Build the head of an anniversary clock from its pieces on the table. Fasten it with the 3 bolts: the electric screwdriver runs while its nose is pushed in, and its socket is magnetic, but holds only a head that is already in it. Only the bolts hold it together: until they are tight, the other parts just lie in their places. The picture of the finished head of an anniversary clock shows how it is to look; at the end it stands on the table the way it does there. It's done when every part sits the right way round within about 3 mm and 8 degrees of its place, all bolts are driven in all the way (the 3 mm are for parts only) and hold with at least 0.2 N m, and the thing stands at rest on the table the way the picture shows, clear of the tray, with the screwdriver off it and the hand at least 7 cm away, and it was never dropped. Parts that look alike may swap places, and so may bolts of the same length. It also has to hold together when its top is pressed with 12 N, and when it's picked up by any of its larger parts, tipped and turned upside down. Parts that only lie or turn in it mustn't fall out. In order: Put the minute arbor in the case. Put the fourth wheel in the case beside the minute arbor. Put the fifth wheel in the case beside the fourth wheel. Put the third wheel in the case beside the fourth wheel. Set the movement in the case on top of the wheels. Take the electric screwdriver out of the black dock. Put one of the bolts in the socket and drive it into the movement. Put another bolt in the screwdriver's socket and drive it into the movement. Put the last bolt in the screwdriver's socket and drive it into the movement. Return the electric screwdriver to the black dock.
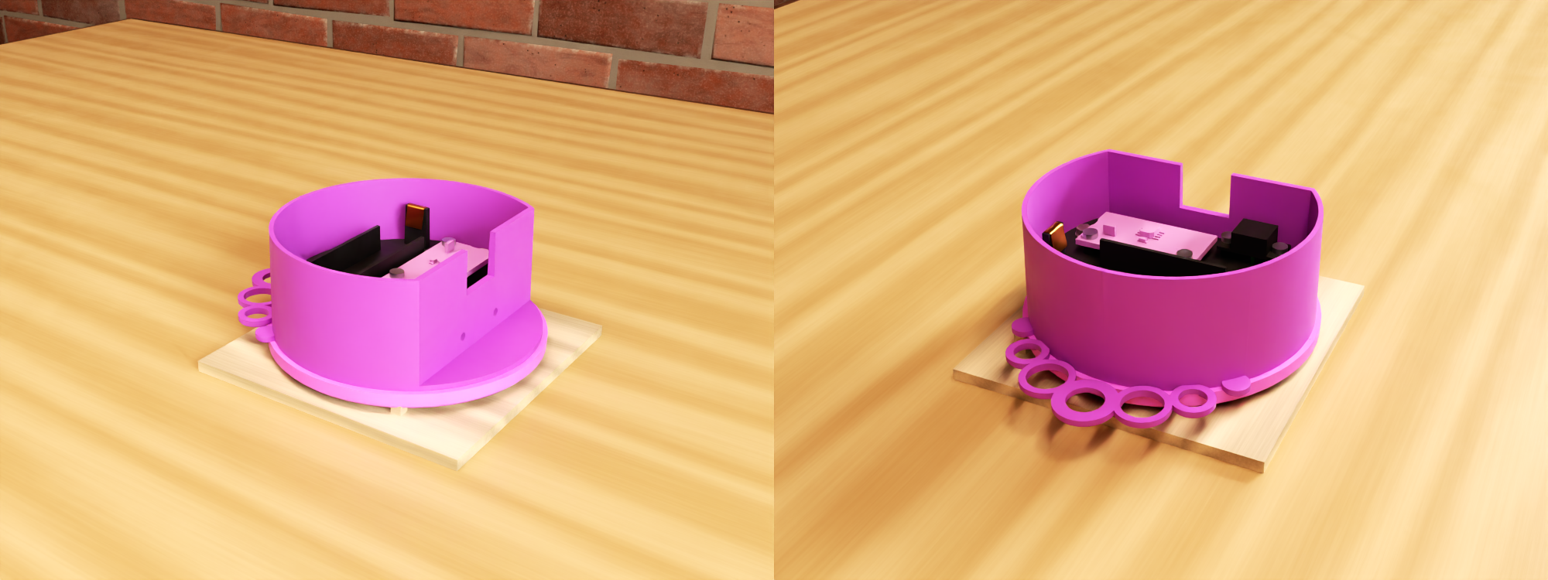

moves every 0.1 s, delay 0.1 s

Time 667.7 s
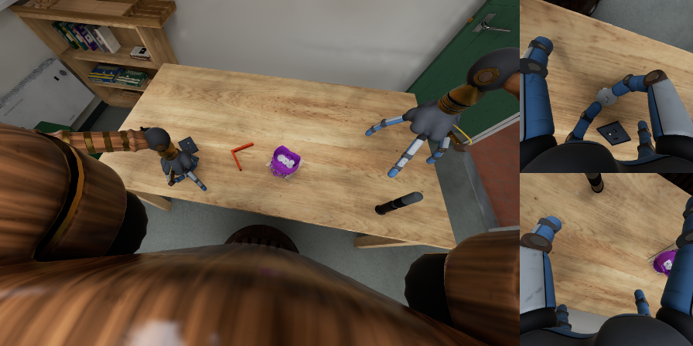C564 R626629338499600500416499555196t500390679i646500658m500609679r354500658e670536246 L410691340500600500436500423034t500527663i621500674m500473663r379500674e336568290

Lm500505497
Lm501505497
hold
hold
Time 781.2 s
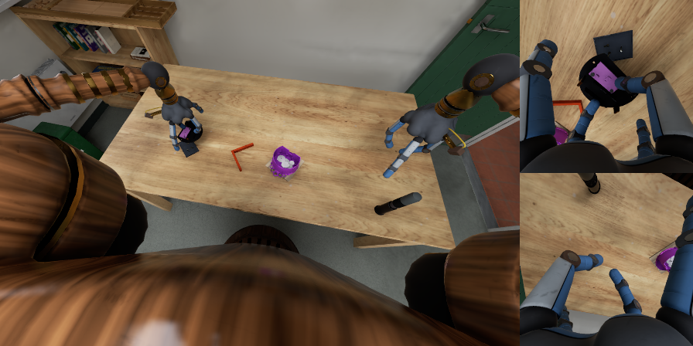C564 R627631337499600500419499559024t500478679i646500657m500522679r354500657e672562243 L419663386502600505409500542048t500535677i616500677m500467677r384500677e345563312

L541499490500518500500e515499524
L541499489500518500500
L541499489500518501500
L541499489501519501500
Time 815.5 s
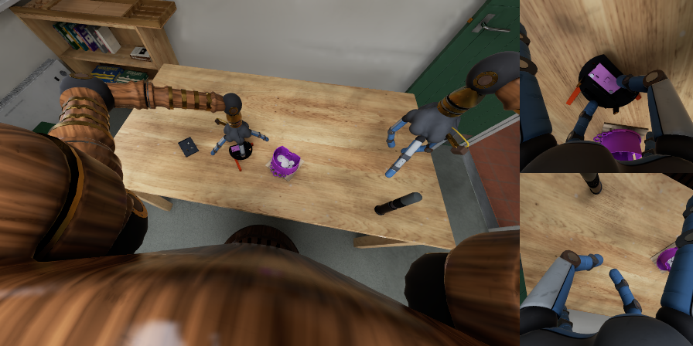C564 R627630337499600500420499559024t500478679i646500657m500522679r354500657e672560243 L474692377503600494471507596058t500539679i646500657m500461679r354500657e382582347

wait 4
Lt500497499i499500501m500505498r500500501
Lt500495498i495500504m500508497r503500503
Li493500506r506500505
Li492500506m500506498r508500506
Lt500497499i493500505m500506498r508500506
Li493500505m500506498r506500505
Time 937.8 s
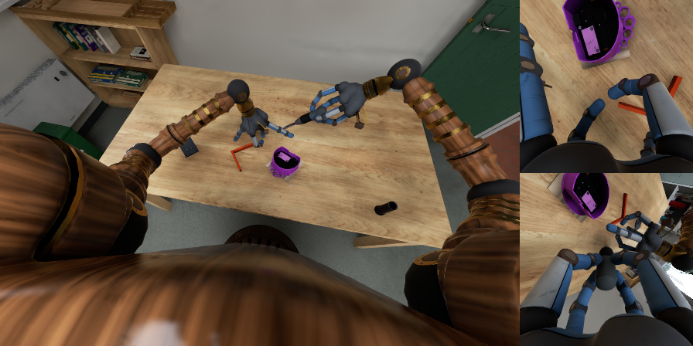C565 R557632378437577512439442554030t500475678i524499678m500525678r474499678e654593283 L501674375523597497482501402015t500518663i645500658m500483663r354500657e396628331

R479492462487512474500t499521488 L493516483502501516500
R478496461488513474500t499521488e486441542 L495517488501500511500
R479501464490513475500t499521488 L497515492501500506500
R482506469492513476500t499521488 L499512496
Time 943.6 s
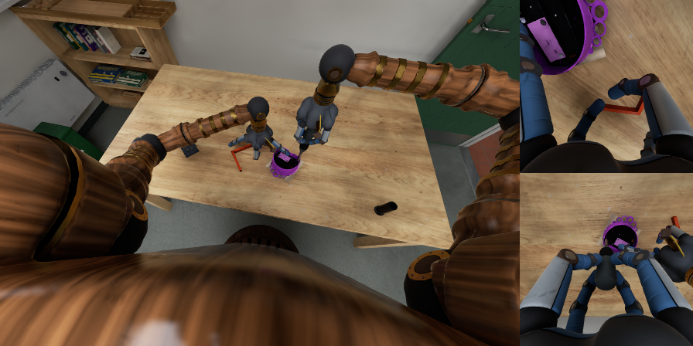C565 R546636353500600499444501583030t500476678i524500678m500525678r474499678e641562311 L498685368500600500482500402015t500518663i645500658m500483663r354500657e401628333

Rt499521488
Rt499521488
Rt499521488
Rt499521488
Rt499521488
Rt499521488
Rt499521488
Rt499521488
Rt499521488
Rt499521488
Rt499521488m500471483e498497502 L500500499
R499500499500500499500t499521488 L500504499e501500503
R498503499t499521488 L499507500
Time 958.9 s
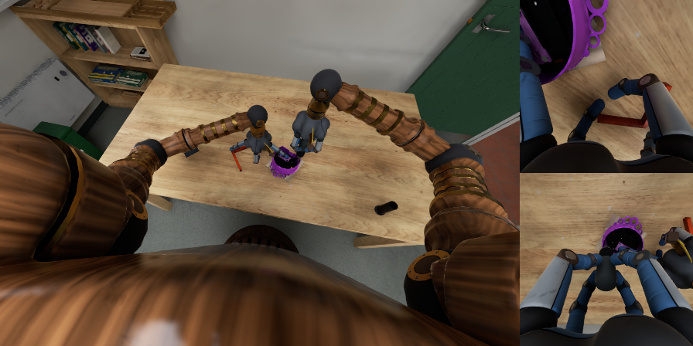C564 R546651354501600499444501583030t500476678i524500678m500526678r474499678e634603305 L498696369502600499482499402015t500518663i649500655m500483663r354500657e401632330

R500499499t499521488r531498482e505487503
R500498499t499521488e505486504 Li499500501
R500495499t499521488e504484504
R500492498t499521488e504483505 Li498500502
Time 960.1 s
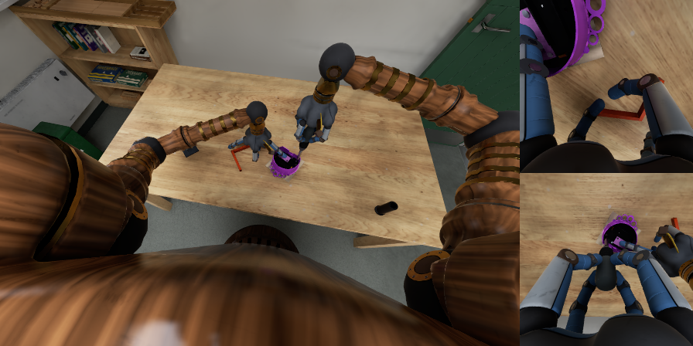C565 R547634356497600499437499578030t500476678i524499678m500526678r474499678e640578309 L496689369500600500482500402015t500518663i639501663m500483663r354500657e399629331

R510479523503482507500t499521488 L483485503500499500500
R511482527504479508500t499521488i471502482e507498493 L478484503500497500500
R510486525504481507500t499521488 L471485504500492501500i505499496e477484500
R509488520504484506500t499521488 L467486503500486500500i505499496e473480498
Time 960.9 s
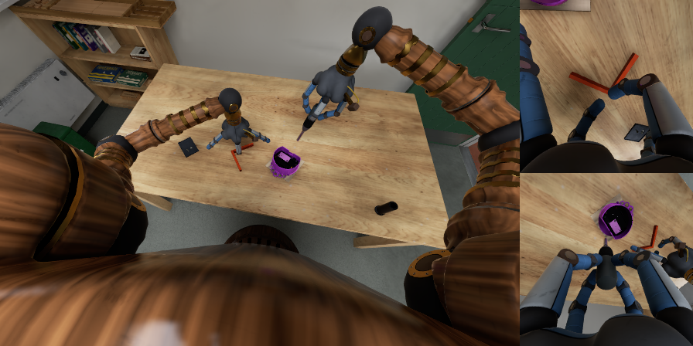C565 R553624372481598502413482546030t500476678i524502678m499526678r474497678e644577305 L468678373500600500524500403015t500518663i646500658m500483663r354500657e377619323

R500499499501500500500t499521488i471497482 L452493503499468500500e472491478
R500498499t498521488 L452493504499468500500e473489479
Rt498521488 L452493505500468501500
Rt498521488i470497482r530504482 L452494505500468501500e480496477
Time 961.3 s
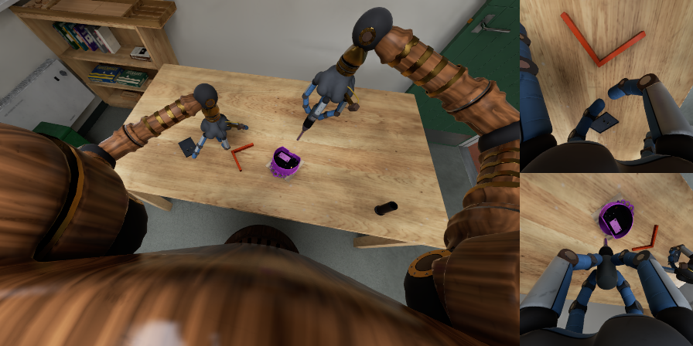C565 R553624372481598503413482545030t500476678i524501678m500526678r475498678e644578305 L447676375500600500568500426015t500518663i646500658m500483663r354500657e366618311

Rt498521488 L452494505500468501500e477486481
Rt498521488 L452493505500468501500e480490480
Rt498521488 L452493504500468500500
Rt499521488 L452494503500469500500e486496478
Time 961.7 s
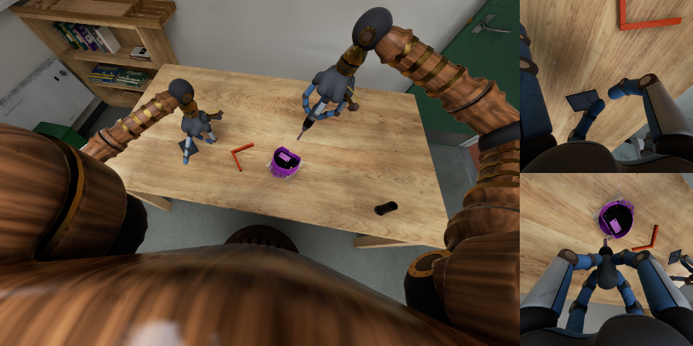C565 R553624373481598503413482546030t500476678i524501679m501526678r475498678e644578305 L426673377500600500595500467015t500518663i646500658m500483663r354500657e357615300

Rt499521488m500471482 L453494503500469501500e482485484
Rt499521488i470497481r529504482 L455494504500470501500e486488486
Rt499521488 L462494504500475500500
Rt499521488 L469495502500479500500
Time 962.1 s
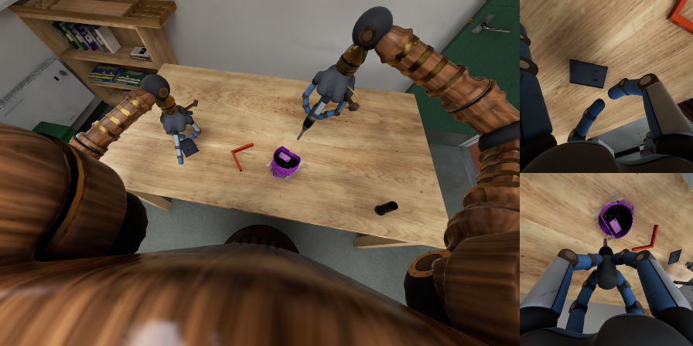C565 R553624373481598503413482546030t500476678i524501679m501526678r475499678e645578305 L409671379500600499600500507015t500518663i646500658m500483663r354500657e352612294

Rt499520488i469496481 L479496500500485501500
Rt499520488r529504483 L487497500500491501500
Rt499521488 L494498500
Rt499521488r529505483
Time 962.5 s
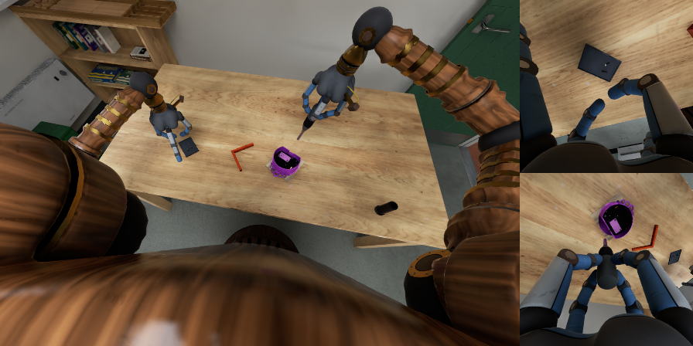C565 R553624373481598503413482546030t500476678i525500679m501526678r475499678e645578305 L400670380500600499596500527015t500518663i646500658m500483663r354500657e351613289

Rt499521488
Rt499520488m499471482
Rt499520488
Rt499520488
Rt499520488
Rt499520488m498471482
Rt499520488
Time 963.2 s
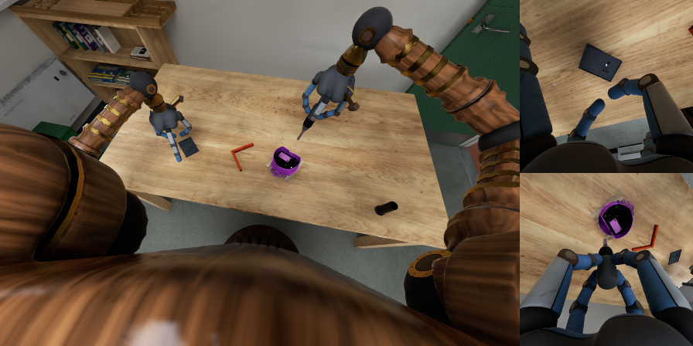C565 R553624373481598503413482546030t500476678i525500679m501526678r475499678e645578305 L400670380500600499596500526015t500518663i646500658m500483663r354500657e351613289

Rt499520488
Rt499520488
Rt499520488
Rt499520488
Rt499520488r529505483
Rt499520488
Rt499520489
Rt499520489
Rt499520488
Rt499520488
Rt499520488
Rt499520488r528506483
Rt499520488
Rt499520488m497470482
Rt499520488
Ri469496480
hold
Rt499520489
Rt499520489
Rt499520489
hold
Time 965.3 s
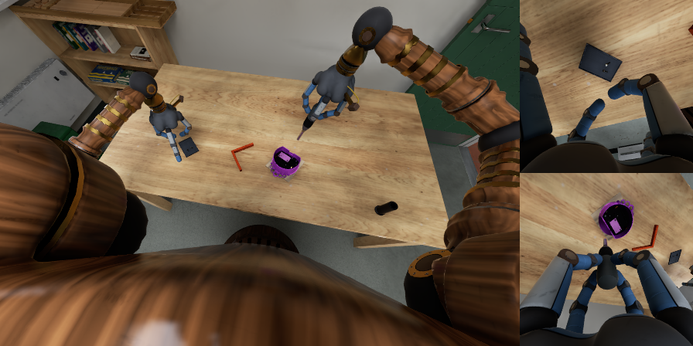C565 R553624373481598503413482546030t500476678i524500679m501526678r475499678e645578305 L400670380500600499596500526015t500518663i646500658m500483663r354500657e351613289

hold
hold
hold
hold
Ri469495480
Rr528507483
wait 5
Rr528507484
Rm496470482
hold
Ri468496480
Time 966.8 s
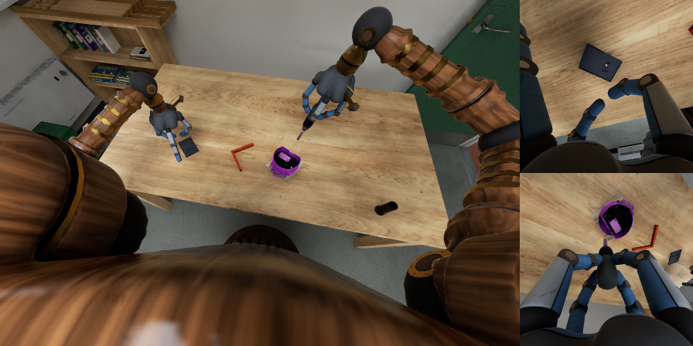C565 R553624373481598503413482546030t500476678i524500678m501526678r475499678e645578305 L400670380500600499596500526015t500518663i646500658m500483663r354500657e351613289

hold
Ri468495480
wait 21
Rr528508484
hold
hold
hold
Rr528508483
Ri468495479
hold
hold
Ri468495480
hold
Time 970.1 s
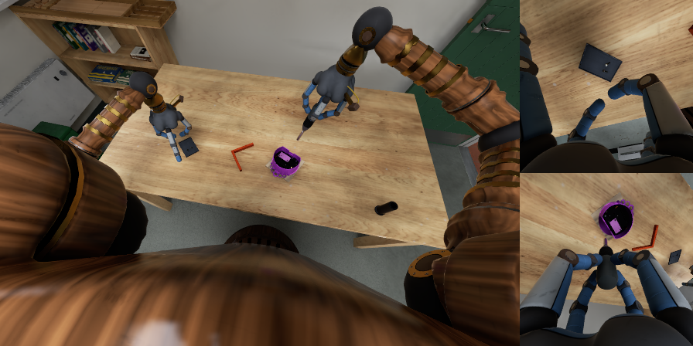C565 R553624373481598503413482546030t500476678i524500678m501526678r475500678e645578305 L400670380500600499596500526015t500518663i646500658m500483663r354500657e351613289

hold
hold
Rm496470482
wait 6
L500505499t500499499m500502499e501500501
L500518499500501500500t500497498i496500503m500505497r503500503
L500529499500502500500t500495496i493500506m500508494r507500506
L500536499501502500500t500494496i492500506m500508494r507500506e506513497
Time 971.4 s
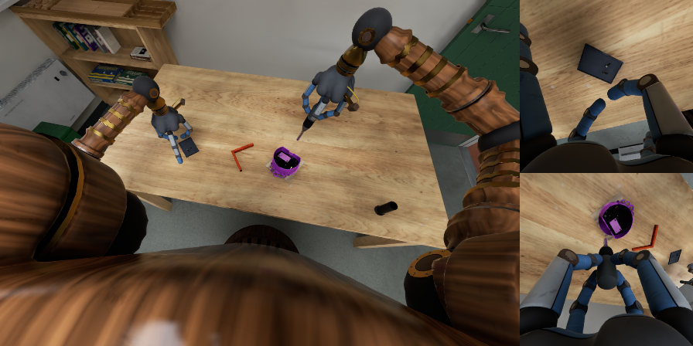C564 R553625373481598503413482546030t500476678i524500678m501526678r475500678e645578305 L400678380500600499597500525008t500515661i642500660m500487660r357500660e352616288

Rm495470481 L501536499501502500500t500496498i492500506m500505497r508500506
Ri468495479 L501532499501502500500t500499500i492500506m500502500r508500506
L501522499501502501500t500505504i509500493m500493506r492500493
L501509498
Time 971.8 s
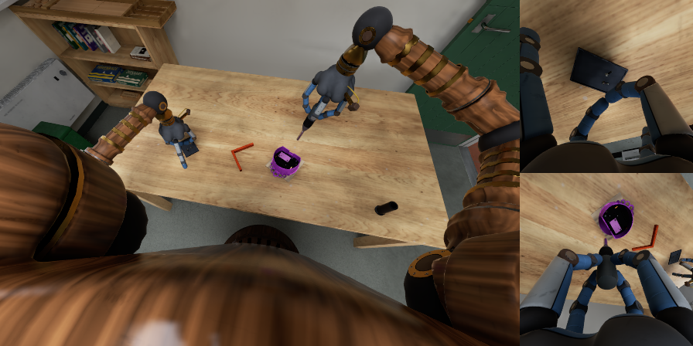C565 R553624373481598503413482546030t500476678i524500678m500526678r475500678e645578305 L400691380500600499597500522000t500511659i635500666m500491658r365500666e354620287

Lr491500492
Rr528509483 Lt500501501
hold
hold
hold
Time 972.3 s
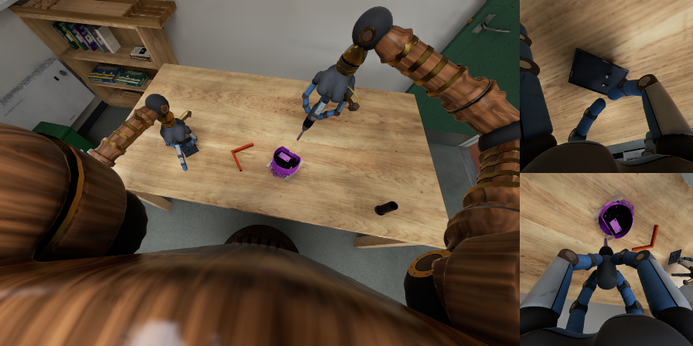C565 R553624373481598503413482546030t500476678i524500678m500526678r475500678e645578305 L400692380500600500598500522012t500516663i646500658m500485663r354500657e355621286

L501499499
hold
hold
hold
hold
hold
hold
hold
hold
hold
Ri468494479
hold
hold
hold
hold
hold
Rt500519489
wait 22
L500501499
L500504499e501499503
L501509499500499500500
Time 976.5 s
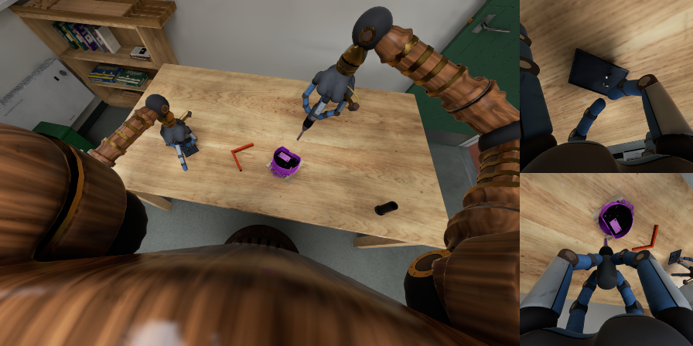C565 R553624373481598503413482546030t500476678i524500678m500526678r475500678e645578305 L400693380500600500598500522012t500516663i646500658m500485663r354500657e355621286

L501512499
L501515498500498500500
L501515498
L501513498501499500500
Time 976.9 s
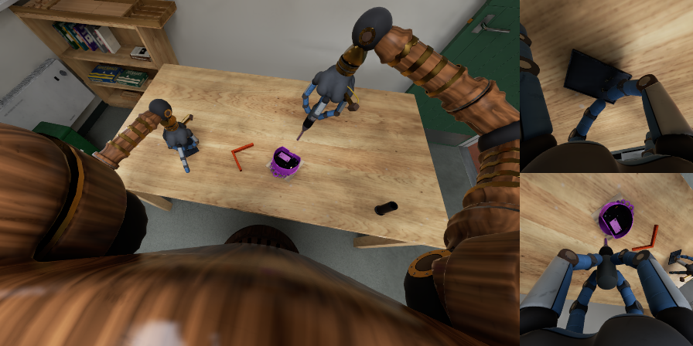C565 R553624373481598503413482546030t500476678i524500678m500526678r475500678e645578305 L400700380500600499597500524012t500516663i646500658m500485663r354500657e357624286

L500510499e502502501
L500506499
Rr528510483 L500503499
Rt501519489 L501502499
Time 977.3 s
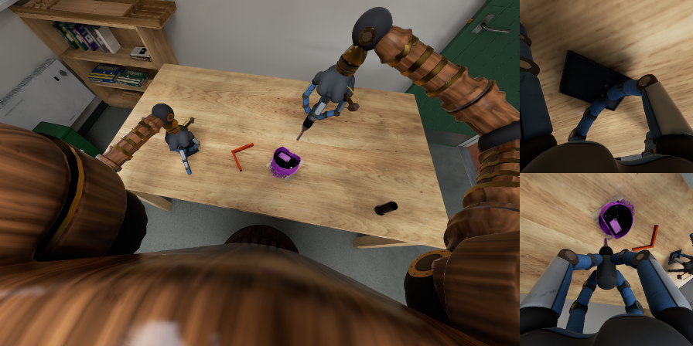C565 R553624373481598503413482546030t500476678i524500678m501526678r475500678e645578305 L400704380500600500597500524011t500516663i646500658m500485662r354500657e357625285

Rt501519489 L501501499
Rt501519489
Rt501519489
Rt501519489 Lm500498502
Rt501519489
Rt501519489r528509483
Rt501519489
Rt501519489 Lm499497503
Rt501519489 Lt500499500m499499502
Rt501519489 Lt500495500m500503501
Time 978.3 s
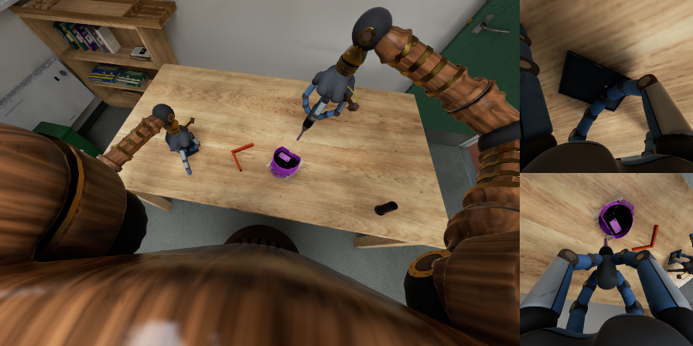C564 R553624373481598503413482546030t500476678i524500678m501526678r475500678e644578305 L400704380499600500597501524011t500516663i646500658m500485662r354500657e357625285

Rt501519489 Lm500504501
Rt501519489 L501498498t500495500m500504501
Rt501519489 Lt500496501m500504501
Rt501519489 L500501499t500496500m500505500
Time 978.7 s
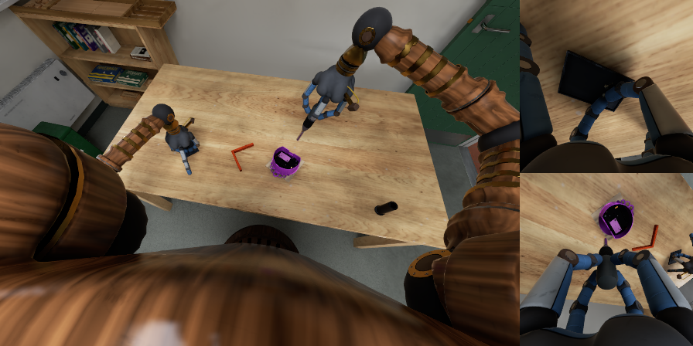C565 R553624373481598503413482546030t500476678i524500678m501526678r475500678e645578305 L400704380500600500597500524000t500509663i646500658m500490663r354500657e357625285

Rt501519489 Lt500499499i499500500m500503498r500500501
Rt501519489 Lt500498497i496500503m500505496r504500504
Rt501519489 Li492500506r508500506
Rt501519489 L501500499t500497498i492500506m500504497r508500506
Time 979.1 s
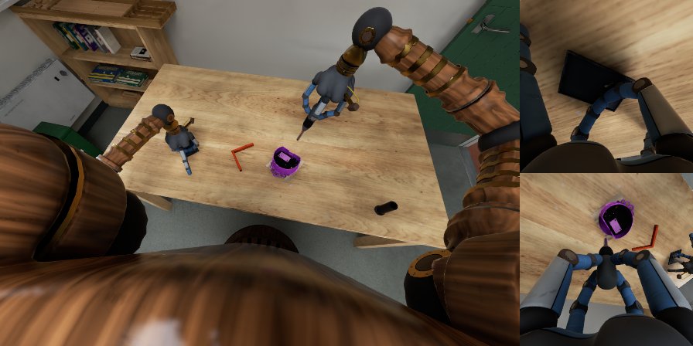C564 R553624373481598503413482546030t500476678i524500678m501526678r475500678e644578305 L400704380500600500597500524000t500509662i642500661m500492662r358500661e357625285

Rt501519489 Lt500497499i492500506r508500506
Rt501519489 Li492500506r508500506
Rt501519489 Li492500505r508500505
Rt501519489 Li492500505m500504498r508500505
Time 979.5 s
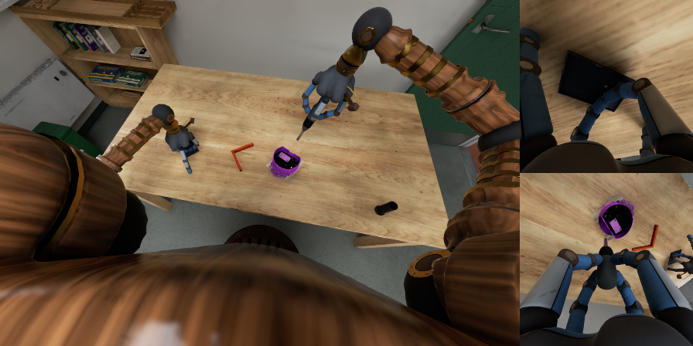C564 R553624373481598503413482546030t500476678i524500678m501526678r475500678e644578305 L400704380500600500597500524000t500508662i634500667m500492662r365500666e357625285

Rt501519489 L500498499t500498499i492500505m500503498r508500505
Rt501519489 L500496499i495500504r506500504
Rt501519489 L500492499t500499499
Rt501519489 L501489499i499500501m500502499r501500501
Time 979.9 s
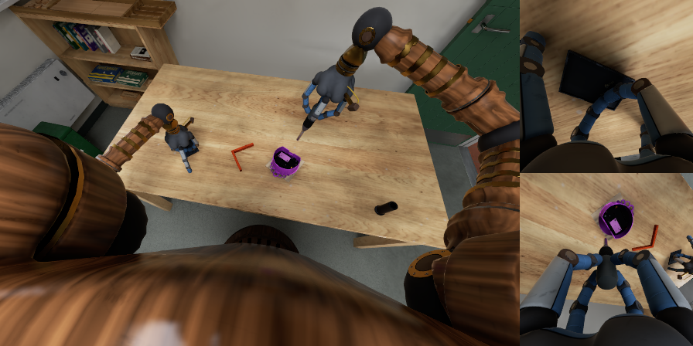C565 R553624373481598503413482546030t500476678i524500678m501526678r475500678e644578305 L400703380500600500597500524000t500508663i629500670m500492663r371500670e357625285

Rt501519489 L501485499i502500499r498500499
Rt501519489 L500483499i504500498r496500498
Rt501519489 L500487499i504500497r496500498e497494505
Rt501519489 Li503500498r497500498
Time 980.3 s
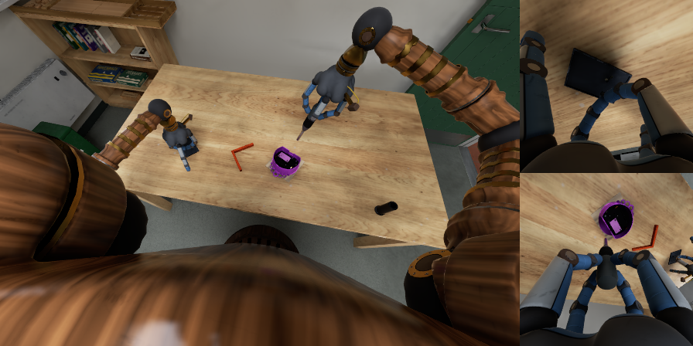C564 R553624373481598503413482546030t500476678i524500678m501526678r475500678e645578305 L400696380500600500597500524000t500508663i632500669m500492663r368500669e355623285

Rt501519490 Li503500498r498500498
Rt501519490i468495479 Lm500501499
Rt501519489 Li501500499
Rt501519489 Li502500498r498500499
Rt501519489
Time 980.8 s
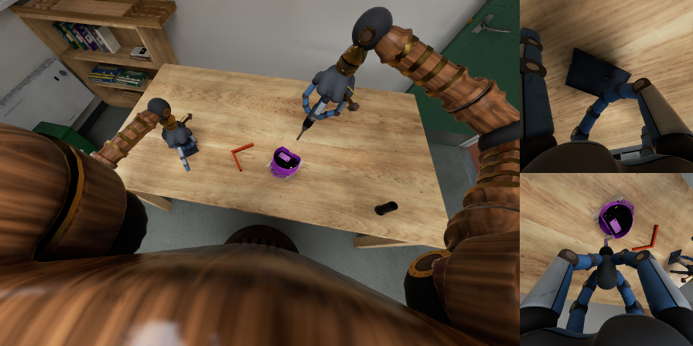C565 R553624373481598503413482546030t500476678i524500678m500526678r475500678e645578305 L400696380500600500597500524000t500508662i634500667m500492663r366500667e355622285

Rt501519489 Li501500499
Rt501519489
Rt501519489
Rt501519490
Rt501519490
Rt501519489
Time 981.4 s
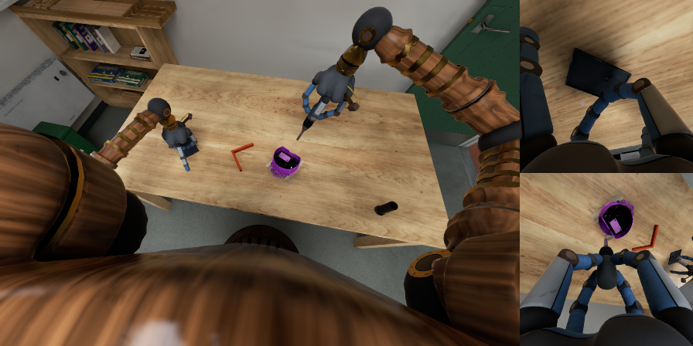C565 R553624373481598503413482546030t500476678i524500678m500526678r475500678e645578305 L400696380500600500597500524000t500508662i636500666m500492662r365500666e355622285

Rt501519489
Rt501519489
Rt501519489
Rt501519489
Rt501519489
Rt501519489
Rt501519489
Rt501519489
Rt501519490
Rt501519490
Rt501519489
Rt501519489
Rt501519489
Rt501519489
Rt501519489
Rt501519489
Rt501519489
Rt501519489
Rt501519489
Rt501519489
Rt501519489
Rt501519489
Rt501519489
Rt501519489
Rt501519489
Rt501519489 Lm501501499
Rt501519489
Rt501519489
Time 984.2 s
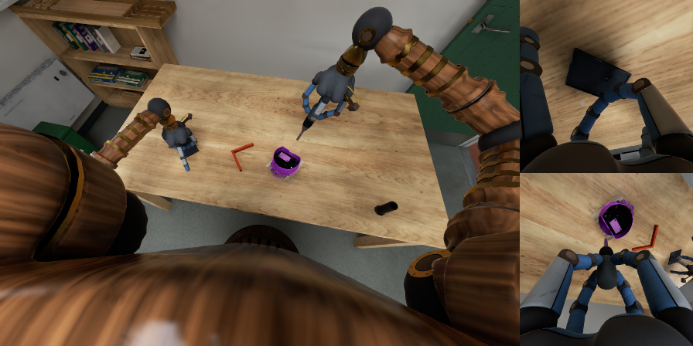C565 R553624373481598503413482546030t500476678i524500678m500526678r475500678e645578305 L400696380500600500597500524000t500508662i636500666m501492662r365500666e355622285

Rt501519489
Rt501519489m495469481 Lm500501499
Rt501519489
Rt501519489
Rt501519489
Rt501519489
Rt501519489
Rt501519489 L501497499
Rt501519489 L501494499
Rt501519489 L503488499500503499500
Rt501519489 L506482500499506497500
